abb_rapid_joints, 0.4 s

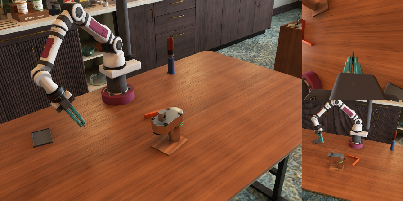R joints 67 42 94 2 74 -97, 225 -310 93, 21 39 -90, -3 -91 -40, 4. Camera 1208 -676 737, -70 52 -49, 61 79 -5
MoveAbsJ [66.6,42.1,94.1,1.8,73.6,-97.0], vmax, fine, tool0;
g_MoveTo 3.7;

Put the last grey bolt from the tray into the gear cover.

MoveAbsJ [62.2,45.5,89.7,7.8,84.8,-78.0], vmax, fine, tool0;
g_MoveTo 0.4;
